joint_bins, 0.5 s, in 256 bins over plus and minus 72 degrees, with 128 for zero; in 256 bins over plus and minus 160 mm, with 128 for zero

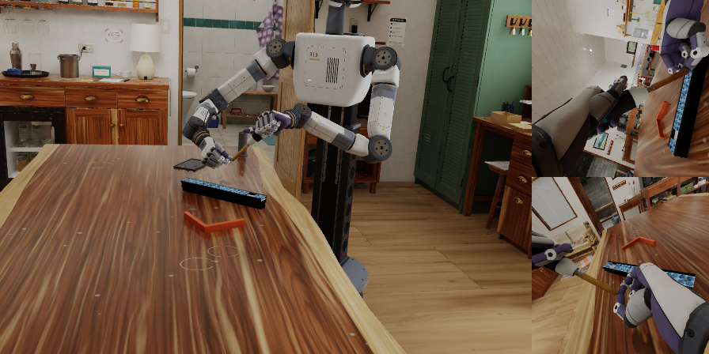R joints 31 43 -43 80 112 -44 -3, 572 -147 91, -22 82 -52, 97 26 0, 0, tips 18 41 105, 19 54 107, 7 45 63, -11 43 56, -22 42 51. L joints 22 8 -50 108 -37 -53 13, 588 -24 196, 82 22 -53, -53 64 -55, 0, tips 66 -96 78, 21 -32 80, 6 -26 64, -12 -25 56, -27 -27 50. Torso joints 704. Base. Camera 2164 760 574, -86 -42 -28, -45 89 5

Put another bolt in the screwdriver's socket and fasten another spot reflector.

128 128 128 128 128 128 128 0 128 128 128 128 128 128 128 128 128 128 128 128 128 128 128 129 128 128 127 128 128 128 0 128 128 128 128 128 128 128 128 128 128 128 128 128 128 128 128 128 128 128
